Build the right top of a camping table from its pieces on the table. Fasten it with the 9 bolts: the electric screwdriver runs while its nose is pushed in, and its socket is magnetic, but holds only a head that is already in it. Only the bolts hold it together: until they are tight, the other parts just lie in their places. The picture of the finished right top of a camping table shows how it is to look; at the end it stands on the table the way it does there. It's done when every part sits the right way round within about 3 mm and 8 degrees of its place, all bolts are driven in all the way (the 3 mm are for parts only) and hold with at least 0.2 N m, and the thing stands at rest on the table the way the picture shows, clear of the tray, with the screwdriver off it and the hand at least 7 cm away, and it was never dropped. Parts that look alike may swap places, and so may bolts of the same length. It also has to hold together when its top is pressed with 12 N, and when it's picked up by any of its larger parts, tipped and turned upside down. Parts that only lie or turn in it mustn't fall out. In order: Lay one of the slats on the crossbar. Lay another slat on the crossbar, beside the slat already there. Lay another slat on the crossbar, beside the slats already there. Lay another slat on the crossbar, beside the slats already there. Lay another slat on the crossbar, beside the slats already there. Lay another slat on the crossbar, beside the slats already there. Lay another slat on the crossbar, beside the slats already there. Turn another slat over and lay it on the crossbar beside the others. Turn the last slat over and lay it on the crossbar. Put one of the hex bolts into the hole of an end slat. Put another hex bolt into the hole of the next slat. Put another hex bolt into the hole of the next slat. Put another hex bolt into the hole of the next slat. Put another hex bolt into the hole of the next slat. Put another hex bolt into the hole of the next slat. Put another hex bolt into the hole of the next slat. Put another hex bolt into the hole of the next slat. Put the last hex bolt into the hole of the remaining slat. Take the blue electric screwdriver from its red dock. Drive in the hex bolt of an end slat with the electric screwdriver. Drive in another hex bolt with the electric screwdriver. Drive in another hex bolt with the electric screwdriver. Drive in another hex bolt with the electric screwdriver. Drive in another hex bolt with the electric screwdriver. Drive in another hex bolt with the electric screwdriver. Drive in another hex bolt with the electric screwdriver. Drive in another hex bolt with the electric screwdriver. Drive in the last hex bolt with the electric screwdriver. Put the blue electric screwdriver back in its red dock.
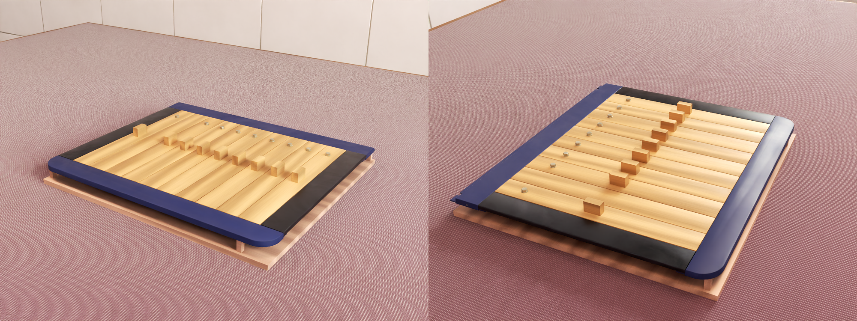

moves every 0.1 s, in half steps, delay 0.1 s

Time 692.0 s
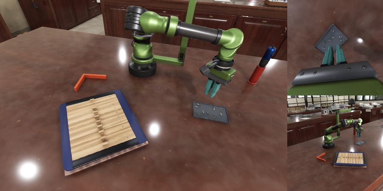C542 R571603371500600500431500573014e494537386

R561514486500432500500e560518492
R556526487500436500500
R547544488498444499496
R533552491498460499500
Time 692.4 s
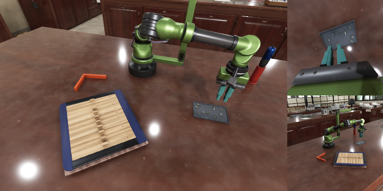C542 R583608368499600501405499533017e507541384

R517550495
R504534500501496498505e502524490
hold
R500502500
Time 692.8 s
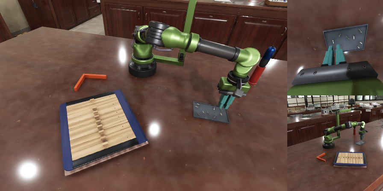C542 R586617367499600501402499520012e512547383

hold
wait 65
R498508493
R498518482500498500500
R499524474
